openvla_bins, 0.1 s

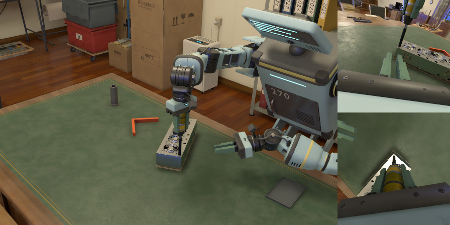R 47 57 1391, 0 89 46, -78 29 -56, 32. L 190 141 1418, -98 17 1, -7 -48 88, 12. Base. Camera 918, 2 -88 -48

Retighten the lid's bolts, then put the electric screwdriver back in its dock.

129 128 128 128 128 128 1 128 128 128 128 128 128 28 128 128 128
